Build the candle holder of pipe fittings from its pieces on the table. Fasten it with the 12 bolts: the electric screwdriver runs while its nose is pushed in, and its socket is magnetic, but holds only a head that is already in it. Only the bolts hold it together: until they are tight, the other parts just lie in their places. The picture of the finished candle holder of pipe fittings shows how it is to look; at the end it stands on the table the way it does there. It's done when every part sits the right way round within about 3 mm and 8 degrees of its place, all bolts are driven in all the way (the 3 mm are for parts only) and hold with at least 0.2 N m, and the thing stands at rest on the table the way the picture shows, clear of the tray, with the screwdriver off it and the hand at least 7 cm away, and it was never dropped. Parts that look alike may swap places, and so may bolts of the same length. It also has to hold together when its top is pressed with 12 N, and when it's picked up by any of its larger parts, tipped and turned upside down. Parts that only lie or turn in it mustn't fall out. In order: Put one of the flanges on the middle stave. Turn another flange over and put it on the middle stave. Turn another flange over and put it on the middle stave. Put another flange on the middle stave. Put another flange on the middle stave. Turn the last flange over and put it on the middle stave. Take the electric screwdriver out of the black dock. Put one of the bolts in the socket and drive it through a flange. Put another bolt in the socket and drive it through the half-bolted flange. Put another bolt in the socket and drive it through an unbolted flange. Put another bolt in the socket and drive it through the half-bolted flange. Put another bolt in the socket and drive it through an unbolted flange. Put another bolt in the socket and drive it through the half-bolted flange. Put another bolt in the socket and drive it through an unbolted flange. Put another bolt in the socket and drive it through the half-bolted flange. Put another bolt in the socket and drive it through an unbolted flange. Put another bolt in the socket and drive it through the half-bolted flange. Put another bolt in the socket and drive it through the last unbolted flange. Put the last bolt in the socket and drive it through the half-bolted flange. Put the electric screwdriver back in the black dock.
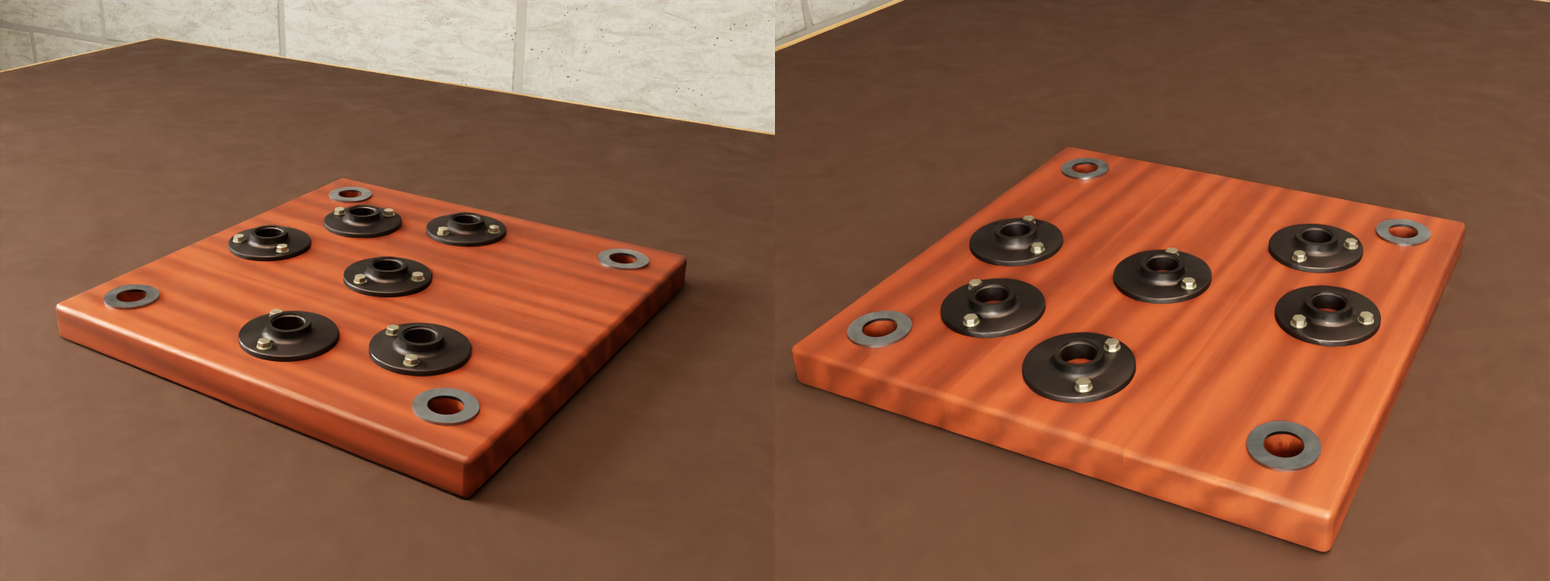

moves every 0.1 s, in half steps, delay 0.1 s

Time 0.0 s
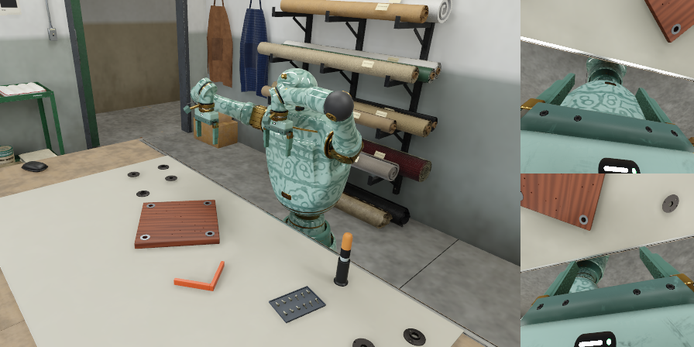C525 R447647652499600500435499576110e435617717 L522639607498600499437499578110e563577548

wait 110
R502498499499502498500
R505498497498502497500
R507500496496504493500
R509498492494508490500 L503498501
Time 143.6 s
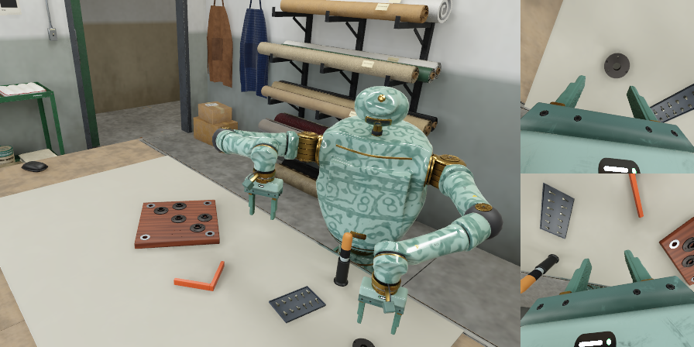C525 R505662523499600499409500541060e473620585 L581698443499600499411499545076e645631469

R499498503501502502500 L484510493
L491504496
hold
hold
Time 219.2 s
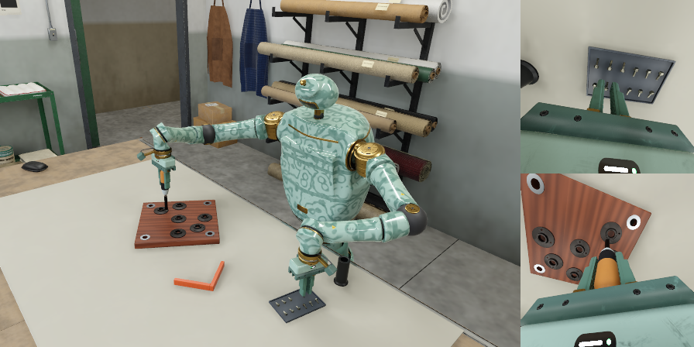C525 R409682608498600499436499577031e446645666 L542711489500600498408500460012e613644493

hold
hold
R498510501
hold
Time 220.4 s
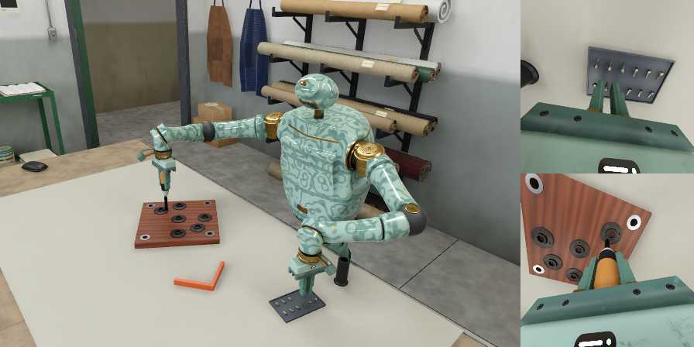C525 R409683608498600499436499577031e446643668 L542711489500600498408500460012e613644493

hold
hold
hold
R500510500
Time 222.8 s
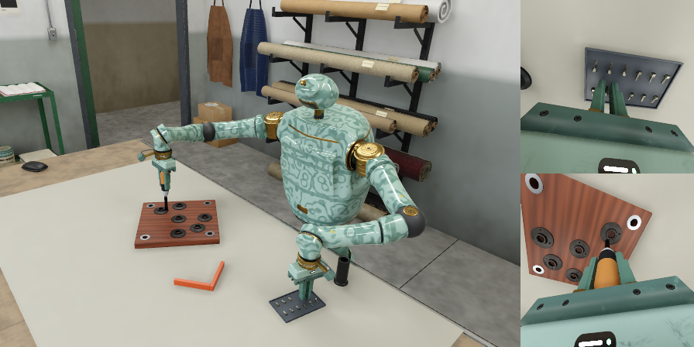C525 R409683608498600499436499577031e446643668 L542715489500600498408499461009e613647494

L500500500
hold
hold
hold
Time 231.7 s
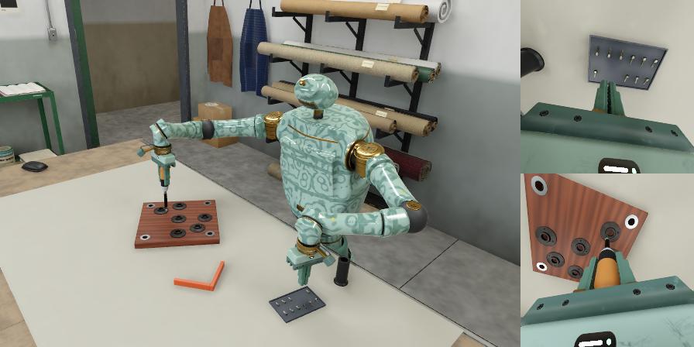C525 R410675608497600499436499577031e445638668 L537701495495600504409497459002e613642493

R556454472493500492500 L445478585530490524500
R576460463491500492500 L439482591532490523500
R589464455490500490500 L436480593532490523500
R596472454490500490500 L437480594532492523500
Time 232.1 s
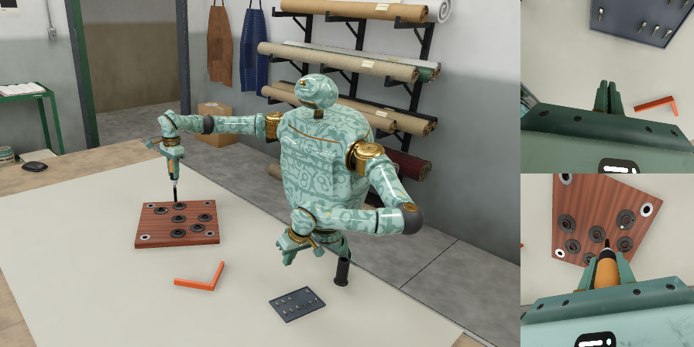C525 R425667600503600493436507577031e445633668 L524697514477594525413492451002e610644493

R596474454489500488500e499496487 L438482596535492524500
R594474455489500488500 L438482596535490524500
R593472453489500488500 L440480595534490522500
R593474453489500488500 L443480593534492522500
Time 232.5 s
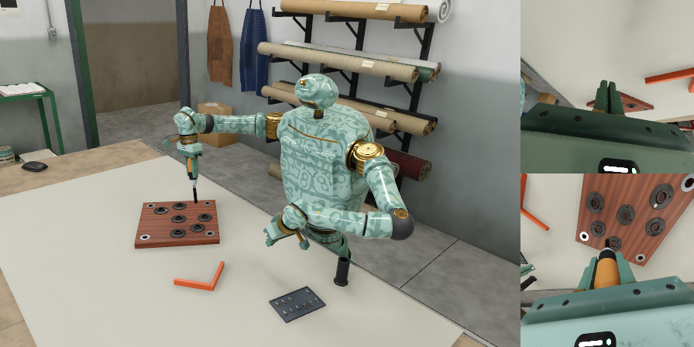C525 R443662591509599486437517576031e445632666 L512693532462582543418492444002e605649494

R594476450487500489500 L445480588534492522500
R593474448487500489500e500502461 L449484576530494520500
R592472451490500490500 L457488565525496515500
R592472456490500490500 L467490547520496511500
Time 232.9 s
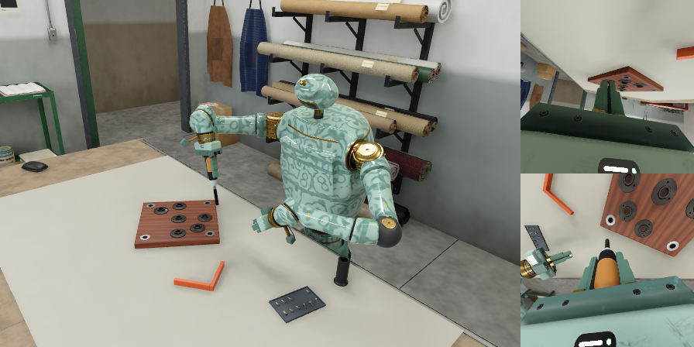C525 R466656579517596477439529574031e445631656 L499689552449562560422495438002e597659497

R590472459487500489500 L479492531514496508500
R578482464488500491500e505508460 L489494520508498507500
R560494468492500493500 L494496513
R538506478494500494500 L497498506
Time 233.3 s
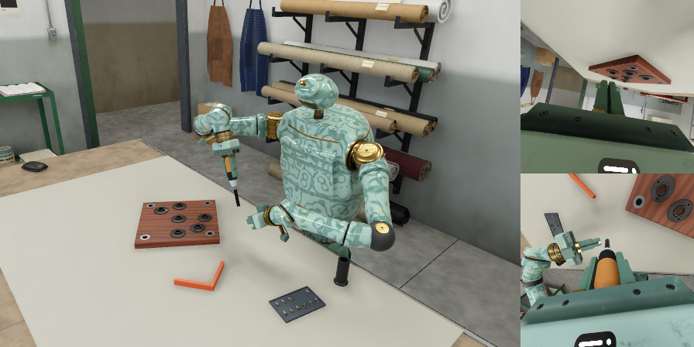C525 R481653572523593470441537571031e445630649 L496687556445555563423496436002e595663498

R521514488
R510514494
R505510497
hold
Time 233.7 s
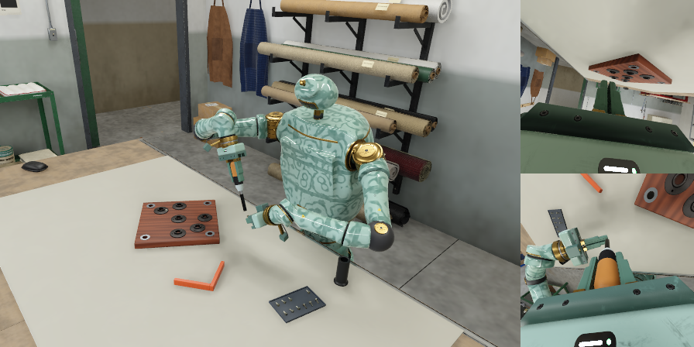C525 R485656569524592468442540571031e446634645 L496687557445555563423496436002e595663498

R502500499
hold
R501498502
hold
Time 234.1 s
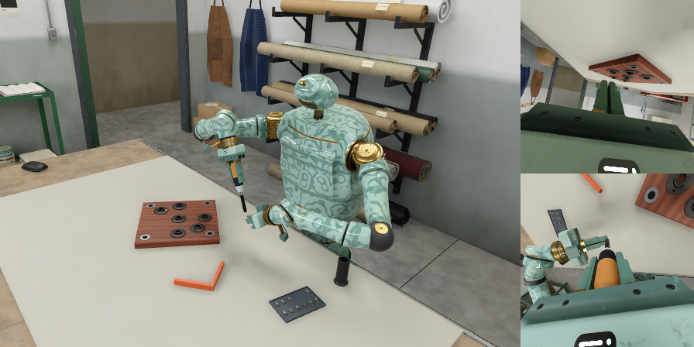C525 R485657568524592468442540571031e446634645 L496687557445555563423496436002e595663498

hold
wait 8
R503500501499500498500
R505504501
R508508502
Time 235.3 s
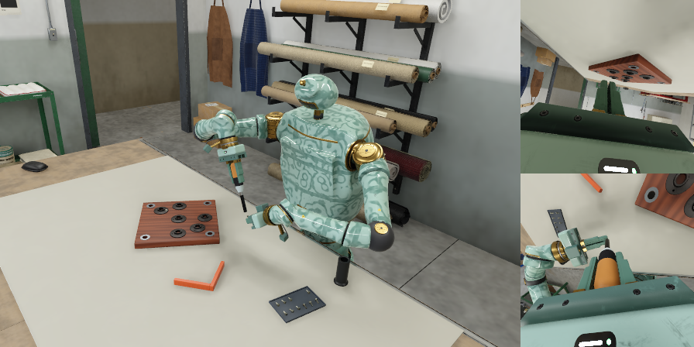C525 R486657568525591468442540571031e446635646 L496687557445555563423496436002e595663498

R510510501
R509510499
R505508497
R502506496
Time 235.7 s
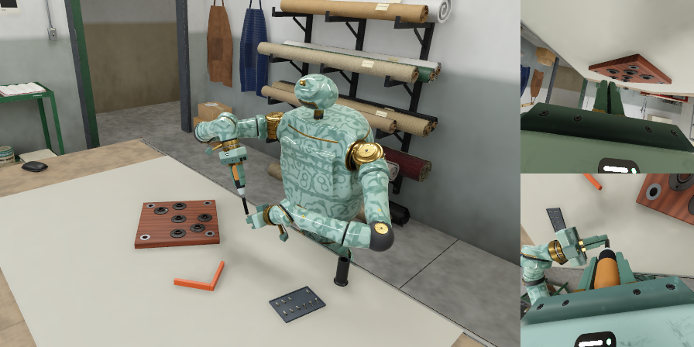C525 R487659568525591468442540571031e446636645 L496687557445555563423496436002e595663498

R503504498
R503504498
R503506498
R503508498
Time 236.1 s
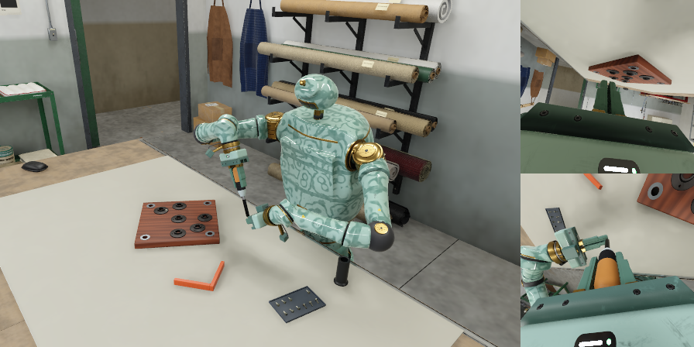C525 R488661568525591468442540571031e446637645 L496688557445556563423496436002e595663498

R503506498
R503506498
R505508497
R505510497
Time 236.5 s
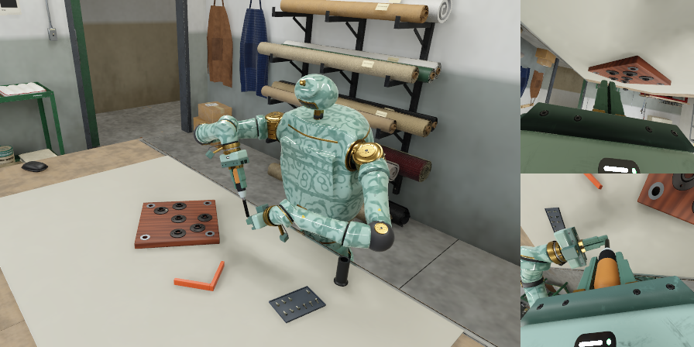C525 R488662567525592468442540571031e447637644 L496688557446556562423496436002e595663498

R501508497
R502506499
R502506499
R503502501
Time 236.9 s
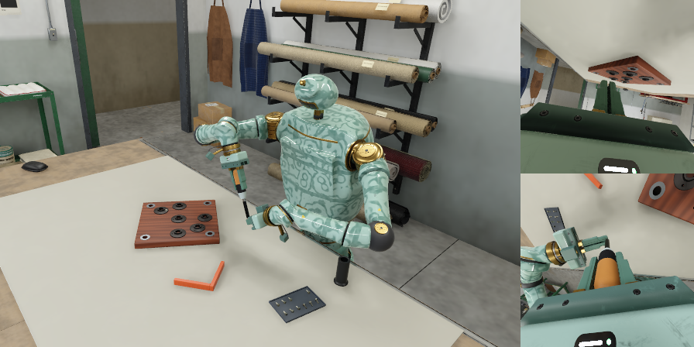C525 R488663567525591468442541570031e447638644 L496688557446556562423496436002e595663498

R499496503500500500500
R499494503
R498496501
hold
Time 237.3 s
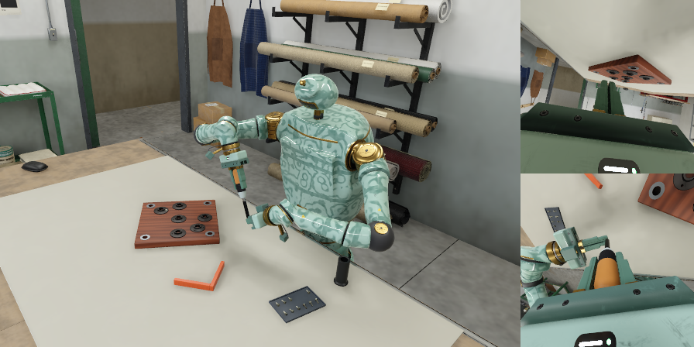C525 R488662567526591468442541570031e446637644 L496688557445555563423496436001e595663498

hold
hold
hold
hold
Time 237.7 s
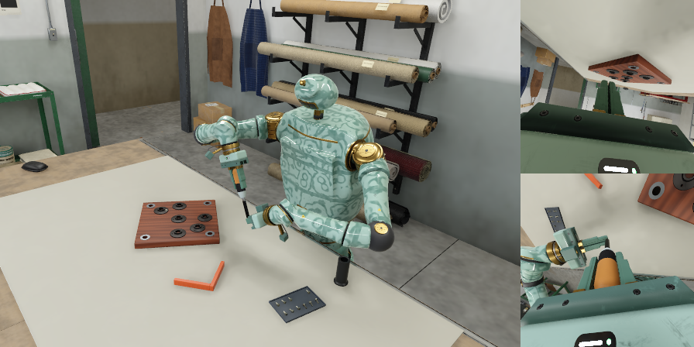C525 R488662567526591468442541570031e446637644 L496688557445555563423496436001e595663498

hold
hold
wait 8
L501498502501500502514
R501496502 L501498502501500502512
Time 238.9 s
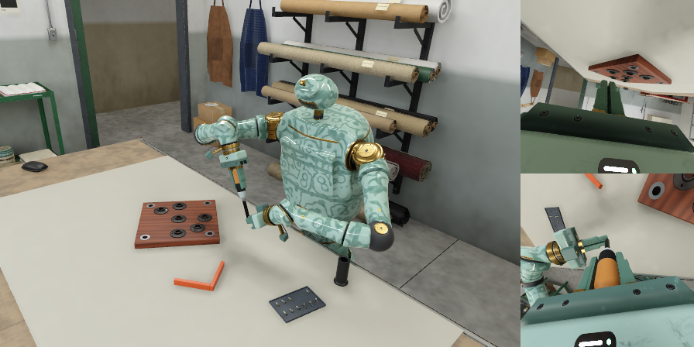C525 R488662567526591468442541570031e446638644 L496688557445555563423496436002e595663498

hold
hold
hold
hold
R498488504
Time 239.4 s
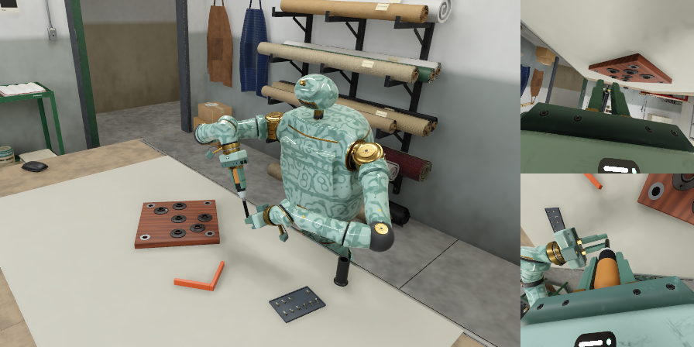C525 R488662567525591468442541570031e446637644 L496687557445555563423496436014e595663499

R492472509
R479466519501500502500e496482516 L503500494495504503500
R456476532505500504500 L510504481482512508500
R434492541506500506500 L517508462466526517500
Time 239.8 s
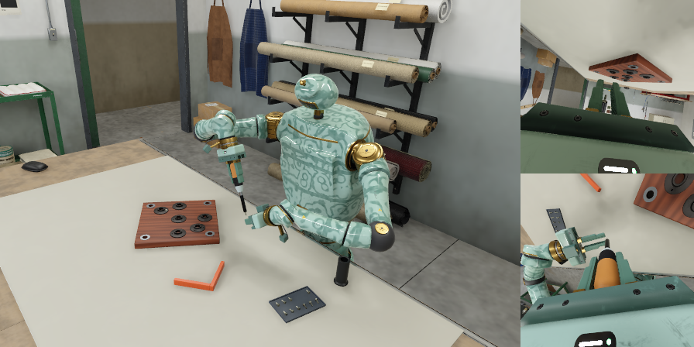C525 R484657570525592469441539571031e446635646 L496688556445556563422492439014e595663499

R418506546508500507500 L524510442449540527500
R412516547509500508500 L529512427438552533500
R412520547510500510500e499506542 L534514420436560533500
R413522546510500510500 L538516418435566531500
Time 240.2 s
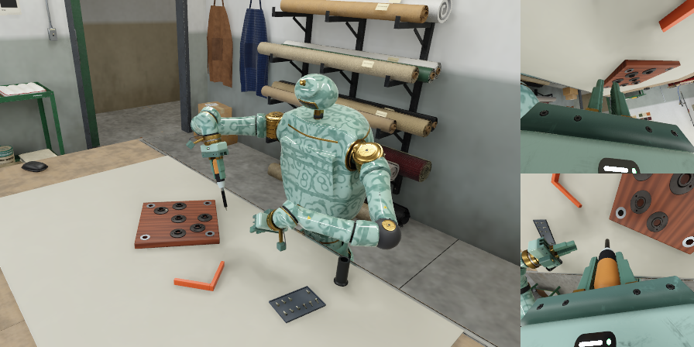C525 R463659581518595476439530573031e445633660 L503691540453570553413452486014e600658496

R412520547510500510500 L539516415434572529500
R411520550509500508500 L539516415436576526503
R414520550509500508500 L535514417441578523500
R412518551510500510500 L535514417444580519496
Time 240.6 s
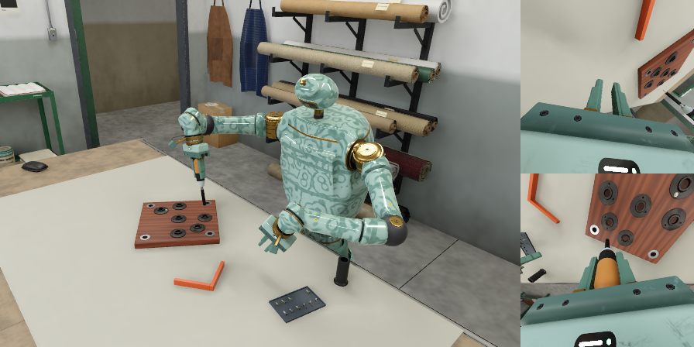C525 R443664592512598483437521575031e445634667 L512695521463584541438445556017e603655495

R408514549510500510500 L537516412446584515500
R406512545510500510500e500506504 L539516408449586511500
R408514544510500510500 L539516408453588507500
R410514543510500510500 L537516409455590503500
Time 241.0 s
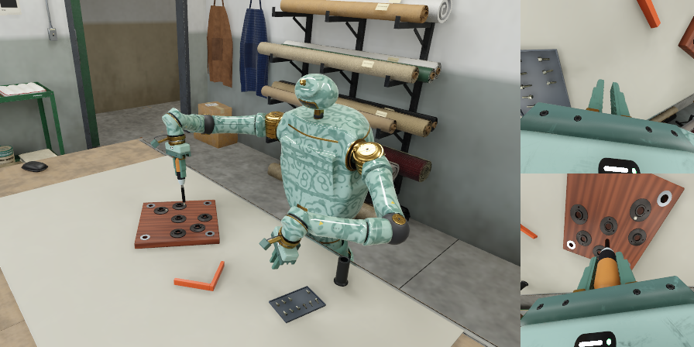C525 R423667602506599490436511576031e445635669 L520699501477594527496472596013e603653495

R410514543510500510500 L535512413459592501500
R416516542509500508500 L534510415463594496503
R429518537509500508500 L533510418467592491500
R451518526507500508500 L526516434473580490496
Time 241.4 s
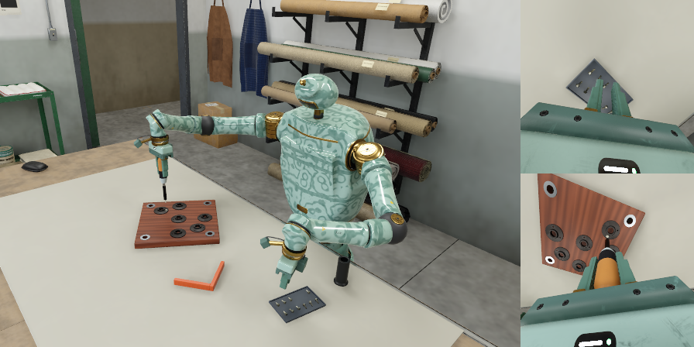C525 R404671611500600497436502577031e445636667 L528701481493599511561496579016e601653495

R475520512 L517528458481558490500
R493520504 L510536478489534493500
R500514500501500502500 L505534493494518497500
R501506502 L502524499495510499500
